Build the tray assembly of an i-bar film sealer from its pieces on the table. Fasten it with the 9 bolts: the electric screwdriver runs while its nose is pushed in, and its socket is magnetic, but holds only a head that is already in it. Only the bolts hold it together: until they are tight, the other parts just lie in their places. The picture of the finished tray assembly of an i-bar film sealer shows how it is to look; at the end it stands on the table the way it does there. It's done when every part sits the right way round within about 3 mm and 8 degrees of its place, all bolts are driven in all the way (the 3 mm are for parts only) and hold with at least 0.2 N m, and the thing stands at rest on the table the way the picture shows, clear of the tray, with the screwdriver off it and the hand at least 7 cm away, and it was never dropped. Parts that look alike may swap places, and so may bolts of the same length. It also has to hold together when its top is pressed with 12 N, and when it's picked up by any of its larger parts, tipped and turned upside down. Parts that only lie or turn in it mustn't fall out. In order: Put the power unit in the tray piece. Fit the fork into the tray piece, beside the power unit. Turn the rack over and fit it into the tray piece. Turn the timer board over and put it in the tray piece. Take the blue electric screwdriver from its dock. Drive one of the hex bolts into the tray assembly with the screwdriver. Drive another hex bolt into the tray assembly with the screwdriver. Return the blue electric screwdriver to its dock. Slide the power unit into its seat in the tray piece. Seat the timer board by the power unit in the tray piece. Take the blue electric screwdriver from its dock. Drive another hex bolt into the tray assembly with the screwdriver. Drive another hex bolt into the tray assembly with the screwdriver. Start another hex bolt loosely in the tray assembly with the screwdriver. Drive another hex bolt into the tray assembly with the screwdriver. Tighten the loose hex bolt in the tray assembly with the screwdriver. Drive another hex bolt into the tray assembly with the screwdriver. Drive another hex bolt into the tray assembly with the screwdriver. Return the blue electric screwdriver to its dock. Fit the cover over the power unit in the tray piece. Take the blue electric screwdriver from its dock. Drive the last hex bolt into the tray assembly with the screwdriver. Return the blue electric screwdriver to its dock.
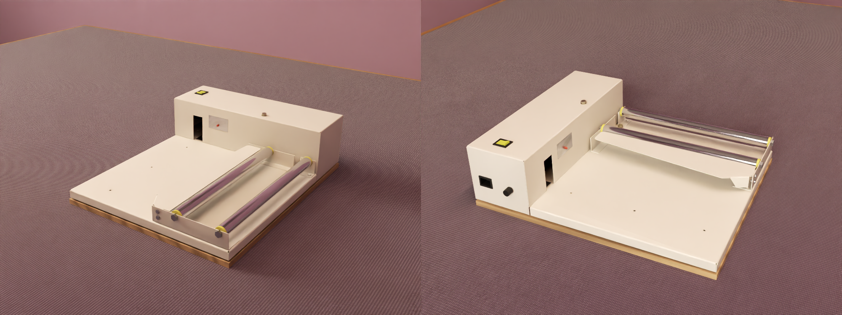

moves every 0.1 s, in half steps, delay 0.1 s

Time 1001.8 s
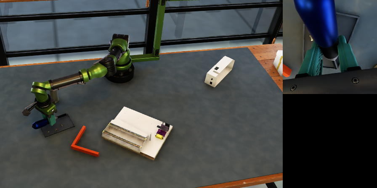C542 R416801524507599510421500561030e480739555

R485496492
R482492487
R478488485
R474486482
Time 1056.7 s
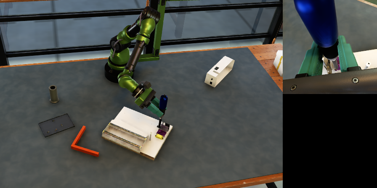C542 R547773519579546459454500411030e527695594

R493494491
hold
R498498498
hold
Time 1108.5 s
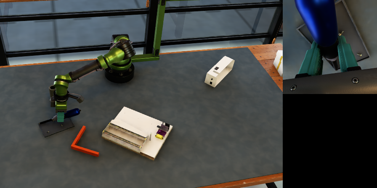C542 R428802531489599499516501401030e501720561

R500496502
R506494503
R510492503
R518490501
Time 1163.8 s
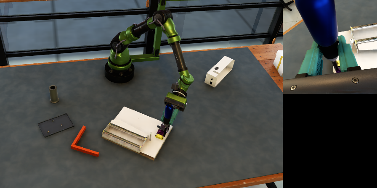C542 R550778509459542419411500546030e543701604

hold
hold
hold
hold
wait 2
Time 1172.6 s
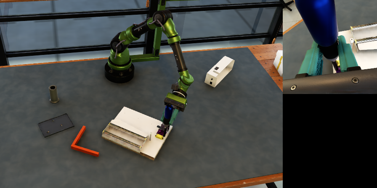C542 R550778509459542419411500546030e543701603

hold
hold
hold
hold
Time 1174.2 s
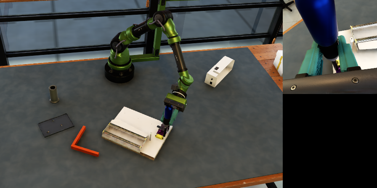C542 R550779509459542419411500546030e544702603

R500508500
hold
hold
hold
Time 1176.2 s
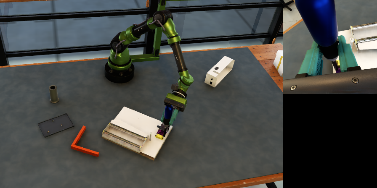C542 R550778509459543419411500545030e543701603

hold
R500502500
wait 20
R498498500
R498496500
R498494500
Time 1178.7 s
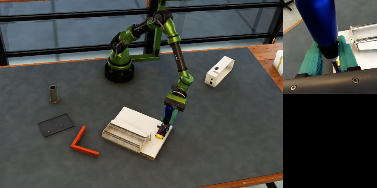C542 R550778509459543419411500545030e543701603

R500490500
R500488500
R500488500
R502490500
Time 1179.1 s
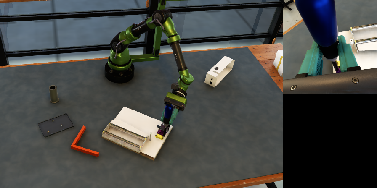C542 R550777509459543420411500546030e542700604

hold
R500496502
hold
hold
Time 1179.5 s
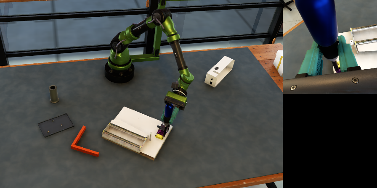C542 R550776509459543420411500546030e542700604

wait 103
R500496500
R500490502
R495484509
R487482520
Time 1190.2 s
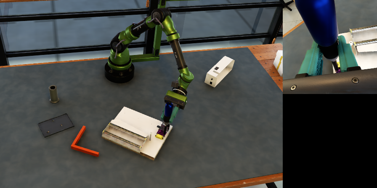C542 R549774510459543420411500546030e541698605

R482484530
R476490539e472474514
R474494541500502502500
R477498535e477482509
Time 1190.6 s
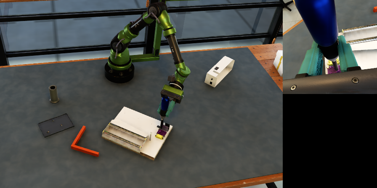C542 R544772517459543420411500546030e535693609

R486500524
R494500511
hold
R500500500
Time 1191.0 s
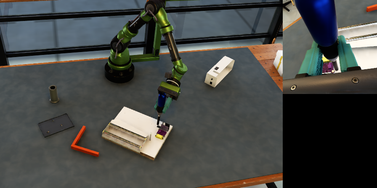C542 R542772521458543420411499546030e533692609

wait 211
R503502496
R507504495
R507506495
R507506493
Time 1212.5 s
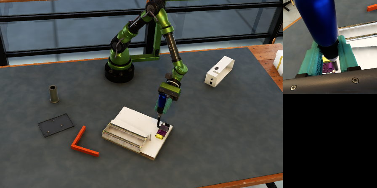C542 R543773520458543420411499546030e534693609

R509506493
R507506495
R505506497
R502508498
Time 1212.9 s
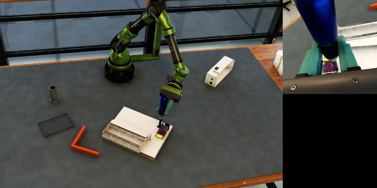C542 R545775519458543420411499546030e536694607

R500508500
R500506500
R500506500
hold
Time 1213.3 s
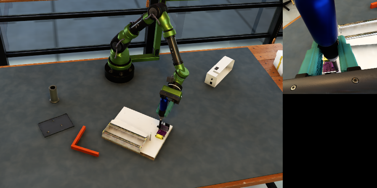C542 R545776518458543420411499546030e537695607

R500502500
hold
R502500502
hold
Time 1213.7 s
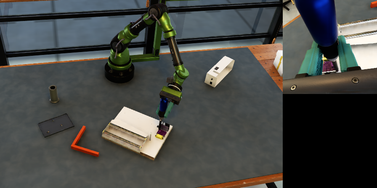C542 R545777518458543420411499546030e537695607

R500500502
R498500500
R498500500
R500502500
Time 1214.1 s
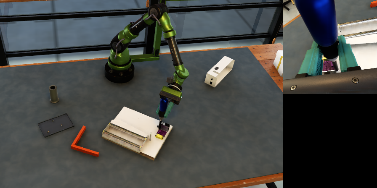C542 R545777519458543420411499546030e537695607

hold
hold
R498502500
R500506502
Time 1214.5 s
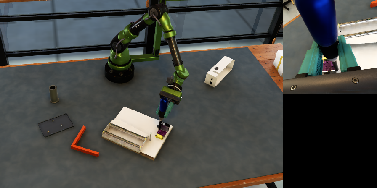C542 R545777519458543420411499546030e538695607

R499508504
R500508502
R500510502
hold
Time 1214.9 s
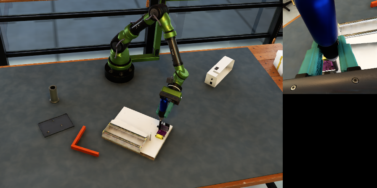C542 R545778519458542420411500546030e538696607

hold
R500506502
R500508502
hold
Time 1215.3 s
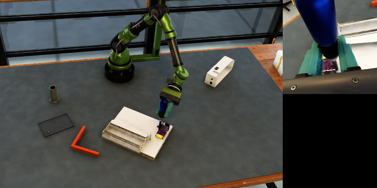C542 R545778519458542420411500546030e538696607

hold
R498508502
hold
hold
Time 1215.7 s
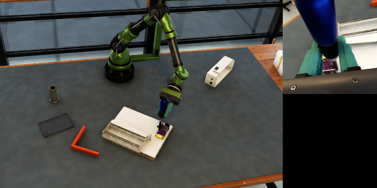C542 R545779519458542420411500546030e538696607

hold
hold
R500508502
hold
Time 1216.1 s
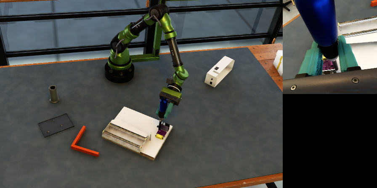C542 R545779519458542420411500546030e538696606

hold
hold
hold
hold
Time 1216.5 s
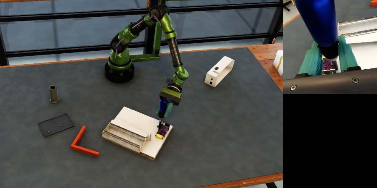C542 R545779519458542420411500546030e539696606

hold
R498508502
hold
hold
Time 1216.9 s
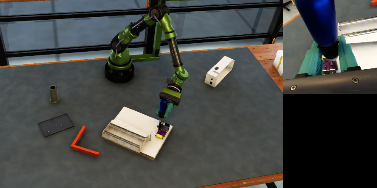C542 R545779519458542419411500546030e538696606

hold
hold
hold
hold
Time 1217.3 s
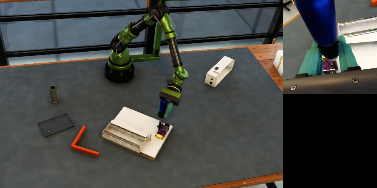C542 R545779519458542420411500546030e539696606

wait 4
R500506502
R500504502
R500500502
R500498500
R500498500
hold
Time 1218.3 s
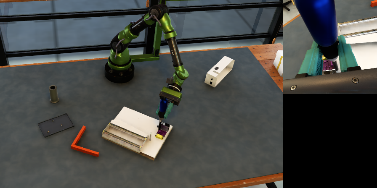C542 R545778519458543420411500546030e538696606

hold
hold
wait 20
R498496500
R498494500
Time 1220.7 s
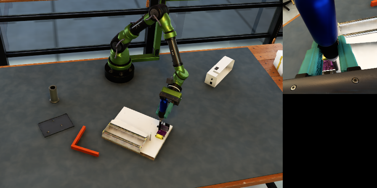C542 R545778519458543420411500546030e538696606

R498490500
R500490500
R502490500
R500492500
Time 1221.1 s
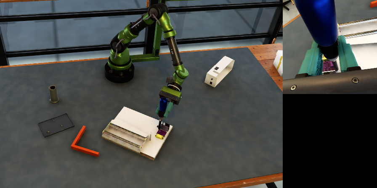C542 R545777519458543420411499546030e537695607

R500494500
R500496500
hold
hold
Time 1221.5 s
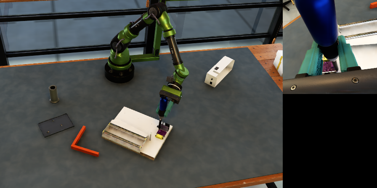C542 R545776519458543420411499546030e537695607

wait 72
R500494500
R500484502
R498472502500502498500
R494462501
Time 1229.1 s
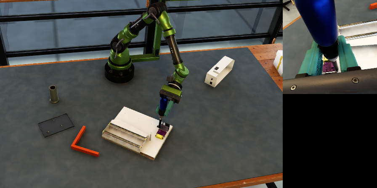C542 R544774519458543420411499546030e535693608

R482458501503506494500
R467460503508512489500
R451466503511518481500
R439474503513524478500
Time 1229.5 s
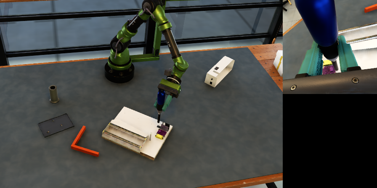C542 R539765519456549425415503552030e525687610

R427482504515530478500
R421486505515536478500
R418488507515538478500
R418494509515538480500
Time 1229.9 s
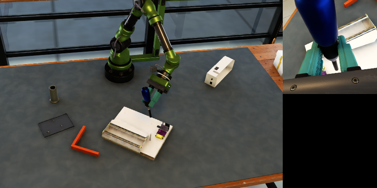C542 R522762520450566443431510572030e516684610

R418496509514540484500
R420496511514542488500
R420498511512542490500
R418500509511542492500
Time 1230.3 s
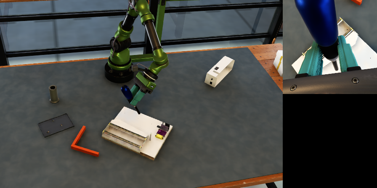C542 R504761522445577468458508590030e512684606

R418502509513544496500
R418502509512544500500
R420504509512542502500
R422504511512544504500
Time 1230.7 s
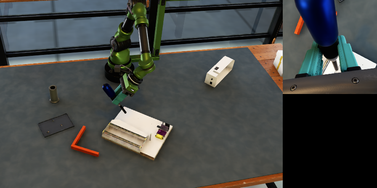C542 R486762524441581494490500600030e512687598

R424506511511544508500
R424508511510542512500
R424508509510542514500
R424510505512540516500
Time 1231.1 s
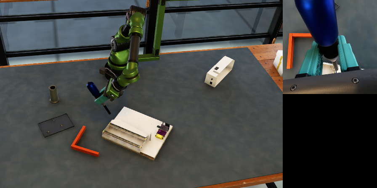C542 R469763526439576521524492597030e512695585

R423512505511540520500
R420512509511538522500
R418514509511536524500
R418516509510534528500
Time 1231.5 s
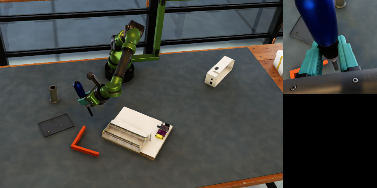C542 R451766528439565546553490584030e508708570

R424520507510532528500
R430522506510528526500
R445526504509522523500
R461528505506514517500
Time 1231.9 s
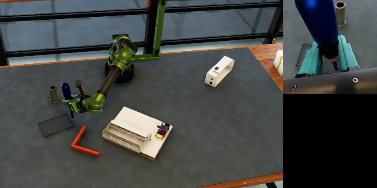C542 R435771529441548565573497568030e500725559

R477526503503506510500
R490522501501502504500
R498514500
hold
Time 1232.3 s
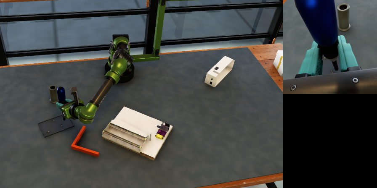C542 R431777530442543569576500565030e498730556

R500500500500500500500
hold
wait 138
R498502498500498500500
R491506495500492500500
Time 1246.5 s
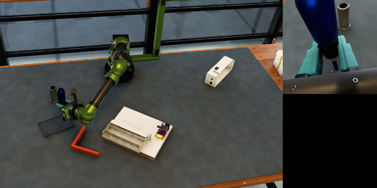C542 R431777530441543569576500565030e498730556

R485514492500486500500
R483518492500482500500
R487518492500484500500
R493516495500490500500
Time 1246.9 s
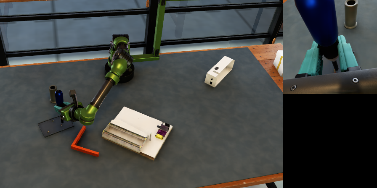C542 R427780528435543562569500572030e499729557

R498510498
R500506498
R500504500
R500502500500498500500
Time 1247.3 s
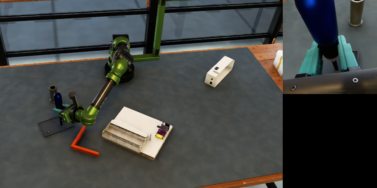C542 R427783527433543560567500575030e499729557

R502502500500494500500
R506504499500486500500
R508502497500476500500
R510502497500470498500
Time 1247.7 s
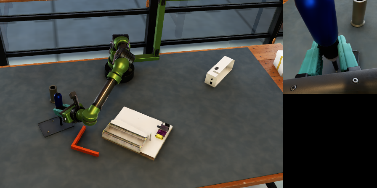C542 R427783527428542555560501580030e503725559

R510502497500466498500
R513502496500464498500
R513500496500464498500
R511500495500464500500
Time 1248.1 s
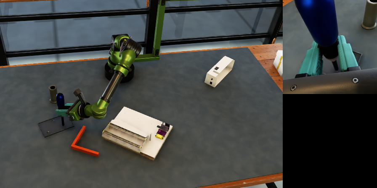C542 R430783526416542534537500593030e510715565

R509500495500462500500
R510500497500462498500
R510502497500464498500
R511502495500464500500
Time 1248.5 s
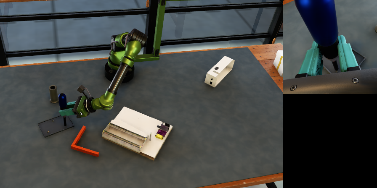C542 R432783526410543508509500600030e515707572

R511500493500464500500
R513500494500464498500e526484528
R513500496500466498500
R514502498502470500500
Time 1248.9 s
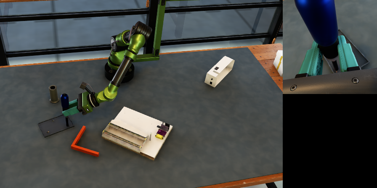C542 R435783525411543483481500598030e521703579

R512502498502480500500
R510500499500490498500
R506498499
R502492498
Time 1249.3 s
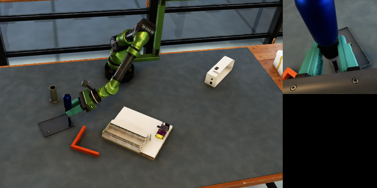C542 R437783525414543472469500595030e523702581

R500490500500500500500
R497486504
R499492508
R500500512
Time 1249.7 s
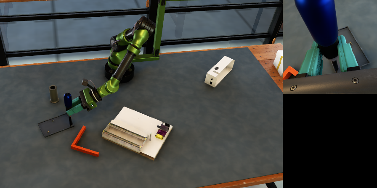C542 R438781525415543472469500595030e522701583

R500508512
R501514506
R504514499
R505506493
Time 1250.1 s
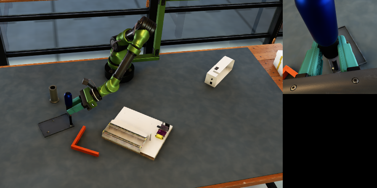C542 R438784527414543472469500595030e524702581

R503500490
R501500492
R496498499
R495498505
